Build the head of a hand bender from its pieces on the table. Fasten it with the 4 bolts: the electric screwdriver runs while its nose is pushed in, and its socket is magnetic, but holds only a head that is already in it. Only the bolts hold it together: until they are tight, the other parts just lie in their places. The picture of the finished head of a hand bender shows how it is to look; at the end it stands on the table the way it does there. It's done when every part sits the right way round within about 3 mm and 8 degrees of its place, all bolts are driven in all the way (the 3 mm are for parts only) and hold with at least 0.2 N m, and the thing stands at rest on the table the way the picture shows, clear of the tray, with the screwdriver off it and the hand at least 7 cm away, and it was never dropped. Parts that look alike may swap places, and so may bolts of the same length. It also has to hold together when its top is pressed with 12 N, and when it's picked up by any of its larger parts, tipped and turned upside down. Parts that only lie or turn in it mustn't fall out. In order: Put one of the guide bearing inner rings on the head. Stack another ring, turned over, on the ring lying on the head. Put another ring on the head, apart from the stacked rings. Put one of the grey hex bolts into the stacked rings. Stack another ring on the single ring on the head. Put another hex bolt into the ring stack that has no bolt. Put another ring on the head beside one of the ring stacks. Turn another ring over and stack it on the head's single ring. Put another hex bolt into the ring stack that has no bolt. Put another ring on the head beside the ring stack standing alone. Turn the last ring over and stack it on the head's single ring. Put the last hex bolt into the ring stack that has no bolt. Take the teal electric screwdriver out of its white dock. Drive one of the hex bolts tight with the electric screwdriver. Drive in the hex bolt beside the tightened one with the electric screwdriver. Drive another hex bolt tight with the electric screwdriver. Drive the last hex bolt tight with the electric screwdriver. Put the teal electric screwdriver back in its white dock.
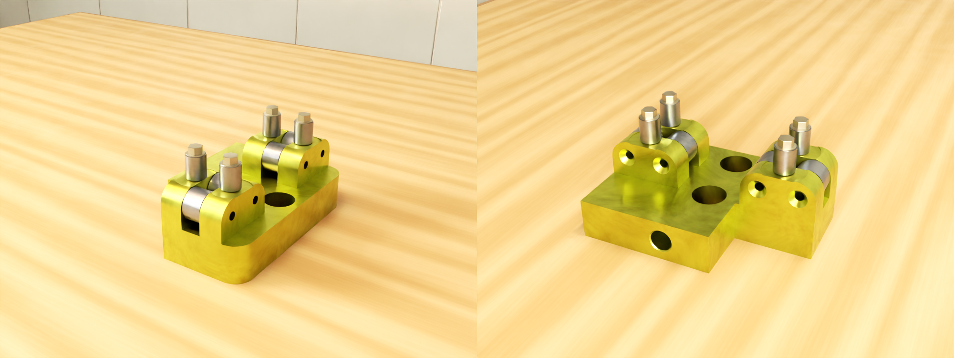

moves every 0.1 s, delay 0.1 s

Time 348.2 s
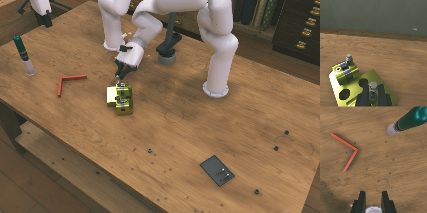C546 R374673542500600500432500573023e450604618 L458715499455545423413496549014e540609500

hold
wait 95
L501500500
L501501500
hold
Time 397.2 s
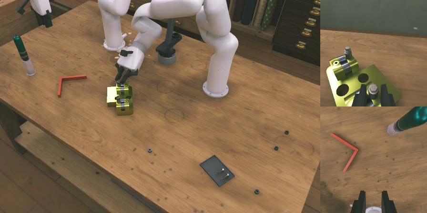C546 R374673542500600500432500573023e450604618 L458721499455545423413496549021e535612498

L500493501
L501485501500500500509
L503475498500499500500
L506471491501498499500
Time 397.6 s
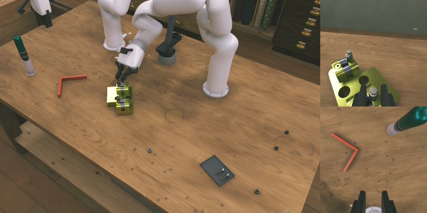C546 R374673542500600500432500573023e450604618 L458716499455545423413496549021e538610499

L509478475503497498500
L513488459504496498500
L515494451504495498500
L515497450504495497500
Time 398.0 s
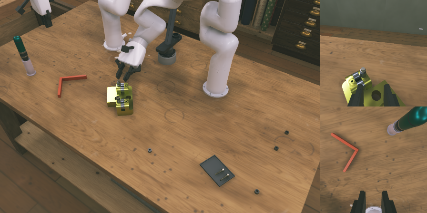C546 R374673542500600500432500573023e450604618 L463708488459548422411496545030e555603507

L514498447505494497500
L513500449505495498500
L514499450504495498500
L517500448505495498500
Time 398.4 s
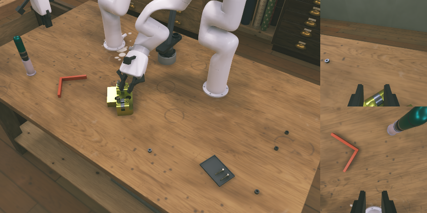C546 R374673542500600500432500573023e450604618 L469708467467554423407497537030e563602512

L515499448505495498500
L515501448505495498500
L515500448504495499500
L518501449504495499500
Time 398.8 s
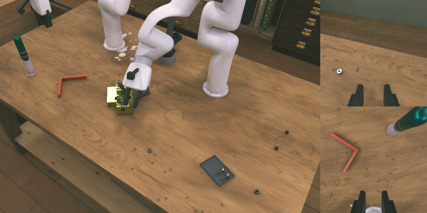C546 R374673542500600500432500573023e450604618 L476708445475560424405497530030e564601510

L521501453505495498500
L524501453505494498500
L526501456505494499500
L528501456505494499500
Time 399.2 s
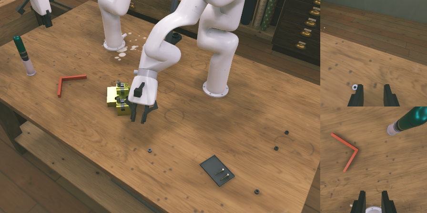C546 R374673542500600500432500573023e450604618 L485708425482566427402498522030e563602504

L532502457505494499500
L533503461505495499500
L537504462505494499500
L539505464506494499500
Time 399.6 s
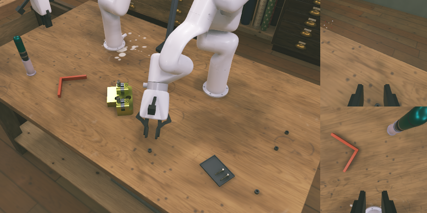C546 R374673542500600500432500573023e450604618 L499709407490571431401498513030e564602498

L542505468506495499500
L545505469505494500500
L546506472505494500500
L546507475505495500500
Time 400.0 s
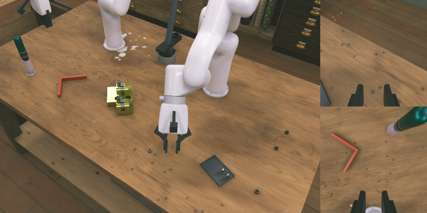C546 R374673542500600500432500573023e450604618 L517711394496577436400498504030e566603493

L548507478505495500500
L547507482504495500500
L549507484504494500500
L550506484505494500500
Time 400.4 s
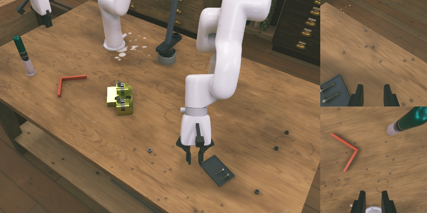C546 R374673542500600500432500573023e450604618 L537715386501581442400499497030e569604488

L550506484505495500500
L551508486505495500500
L550507486504495500500
L549506486504495500500e515504490
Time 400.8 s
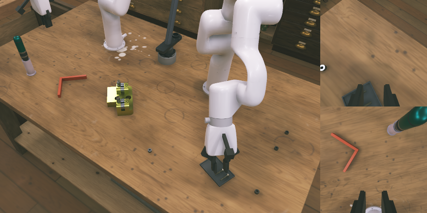C546 R374673542500600500432500573023e450604618 L558717379506585448401499488030e573605484

L552507486504495500500
L549505487504495501500
L550506487504495501500
L548506487504495501500
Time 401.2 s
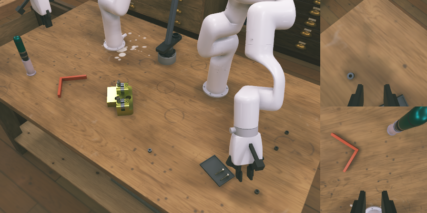C546 R374673542500600500432500573023e450604618 L580720374509589455402500481030e579607480

L536512490503497500500
L522517494502498500500
L511517498
L505511500
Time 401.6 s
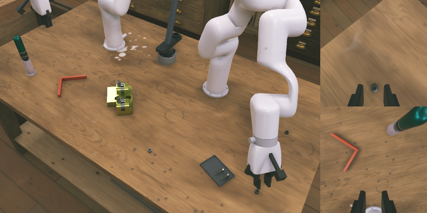C546 R374673542500600500432500573023e450604618 L593726370510591459403500477030e586610474

L499505500
hold
hold
L499500500
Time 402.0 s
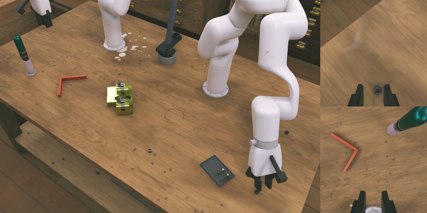C546 R374673542500600500432500573023e450604618 L594728371510591459403500477030e586612472

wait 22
L500501500
L499504499
L498509499
L496513498
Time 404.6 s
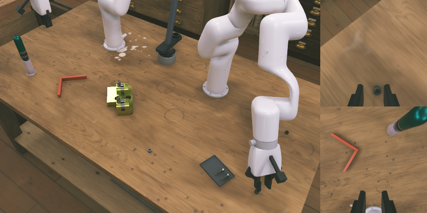C546 R374673542500600500432500573023e450604618 L593729370510591459403500476030e586612472

L496515498
L497514498
L499512499
L500509499
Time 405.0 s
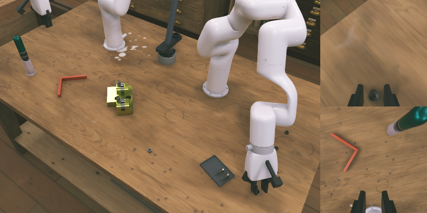C546 R374673542500600500432500573023e450604618 L592735370510591459403500477030e585615467

L499507500
L500504500
hold
hold
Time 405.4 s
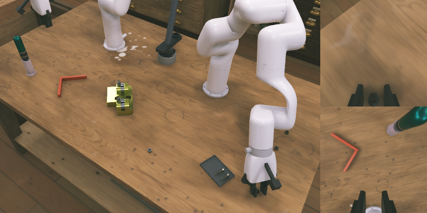C546 R374673542500600500432500573023e450604618 L592738370510591459403500476030e584616465

L500499500
L501499500500500500478
hold
hold
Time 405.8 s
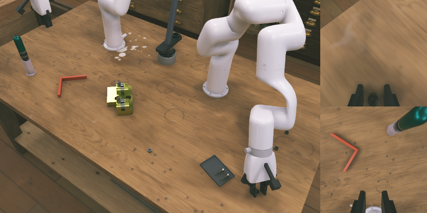C546 R374673542500600500432500573023e450604618 L592738370510591459403500477030e584616465

L499500500
hold
hold
L500499500
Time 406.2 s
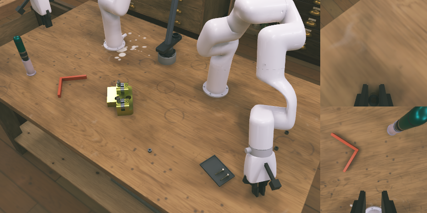C546 R374673542500600500432500573023e450604618 L592738370510591459403500477015e584616465

L500495500
L500490499e505496507
L500483499
L501480499
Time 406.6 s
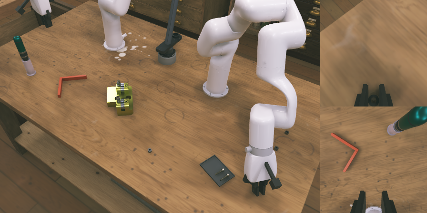C546 R374673542500600500432500573023e450604618 L592735369510590459403500477015e585615466

L501482499
L500489500
L500495500
hold
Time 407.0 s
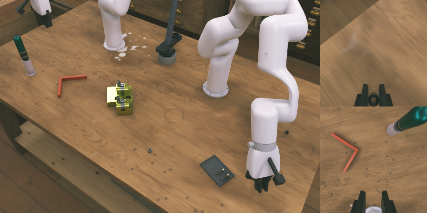C546 R374673542500600500432500573023e450604618 L592729369510591459403500477015e586612471

hold
L499500500
hold
hold
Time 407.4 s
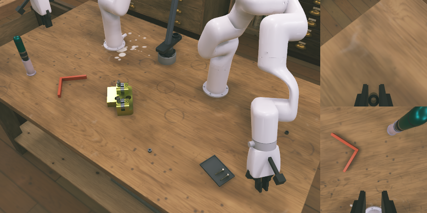C546 R374673542500600500432500573023e450604618 L592728369510591459403500477015e586612471

hold
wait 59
L497499501500501500500
L491498503500502500500
L480495506500506500500
